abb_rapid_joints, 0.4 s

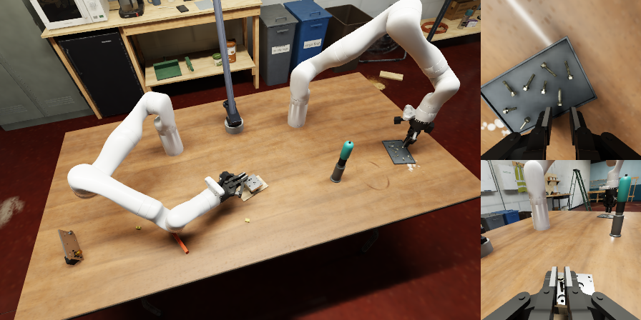R joints -35 91 -65 92 0 59 108, 407 -65 102, -47 86 -18, 88 47 -7, 8. L joints -39 46 19 90 -19 47 18, 395 733 50, 0 0 -100, -74 68 0, 22. Camera 1001 -186 923, -64 13 -76, 26 96 -5
T_ROB_R: MoveAbsJ [-34.7,91.3,-65.5,92.2,0.4,58.6,108.0], vmax, fine, tool0;
T_ROB_R: g_MoveTo 7.9;
T_ROB_L: MoveAbsJ [-38.9,46.4,19.0,89.9,-19.0,46.9,18.0], vmax, fine, tool0;
T_ROB_L: g_MoveTo 22.5;

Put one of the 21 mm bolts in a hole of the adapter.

T_ROB_R: MoveAbsJ [-34.5,95.4,-64.8,90.3,0.6,59.8,110.0], vmax, fine, tool0;
T_ROB_R: g_MoveTo 0.5;
T_ROB_L: MoveAbsJ [-39.0,46.3,19.0,89.9,-19.0,46.9,18.1], vmax, fine, tool0;
